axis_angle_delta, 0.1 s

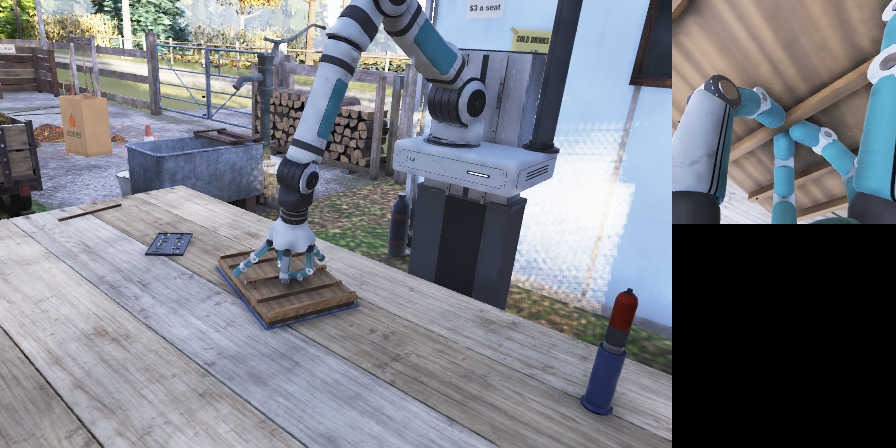R 504 -135 794, -5 -14 -99, 31 94 -15, 9, tips 0 -12 132, 106 -35 136, 8 10 133, -7 10 132, -109 -36 133. Base. Camera 1200 589 1293, -72 -61 -34, -66 75 5

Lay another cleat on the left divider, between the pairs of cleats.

position: 0.0 0.0 -0.5; rotation: 0.47 -0.87 0.14 0.2; gripper: 0.6; thumb: 0.0 0.1 -0.1; index: 0.2 -0.1 -0.2; middle: 0.0 -0.2 -0.1; ring: 0.1 -0.1 -0.1; little: 0.0 0.0 0.0
base: 0.0 0.0 0.0
